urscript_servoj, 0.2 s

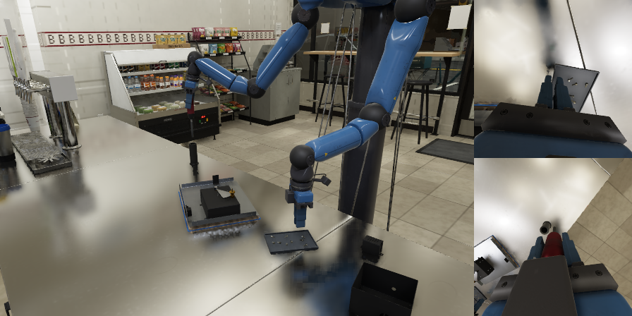R joints 56 29 91 2 -109 -10, 392 -667 296, 15 -15 -98, -71 -71 0, 37. L joints -10 15 67 0 -82 -23, 513 137 39, 0 1 -100, 55 83 0, 10. Torso joints 778. Base. Camera 1241 693 597, -61 -72 -35, -76 65 -3
servoj([0.9779, 0.5119, 1.5960, 0.0377, -1.9044, -0.1741]) # right
rq_move(155) # right
servoj([-0.1808, 0.2602, 1.1769, -0.0020, -1.4347, -0.4060]) # left
rq_move(229) # left
set_torso([0.778])
set_base([0.000, 0.000, 0.0000])

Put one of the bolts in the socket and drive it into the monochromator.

servoj([0.9780, 0.5120, 1.6001, 0.0381, -1.9084, -0.1734]) # right
rq_move(254) # right
servoj([-0.1799, 0.2681, 1.1352, -0.0016, -1.4013, -0.4067]) # left
rq_move(228) # left
set_base([0.000, 0.000, -0.0001])
